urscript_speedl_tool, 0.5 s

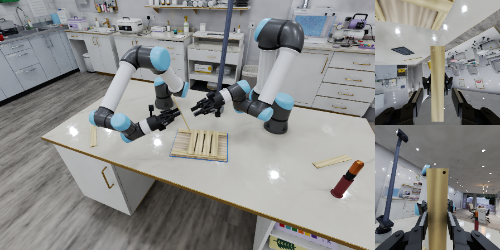R -74 541 829, 91 -33 25, 22 -13 -97, 36. L 31 549 852, -90 35 -25, 22 -13 -97, 54. Camera 805, -2 60 80, 100 3 0

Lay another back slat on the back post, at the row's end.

speedl(in_tool([0.000, 0.001, 0.001, 0.00, 0.01, -0.01]), a=5) # right
rq_move(159) # right
speedl(in_tool([0.000, 0.000, 0.000, 0.00, 0.00, 0.00]), a=5) # left
rq_move(94) # left
